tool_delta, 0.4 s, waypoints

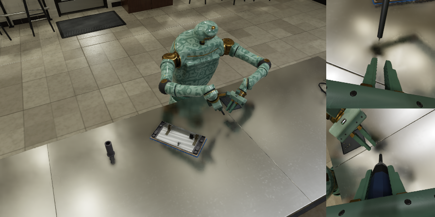R 320 1008 1085, 42 84 33, 23 26 -94, 30. L 415 1123 1172, -54 74 -40, -58 3 82, 16. Base. Camera 1192, -2 68 73, 100 2 0

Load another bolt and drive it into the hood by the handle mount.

R453540445484482498470 L473535474479486552495 B500500500
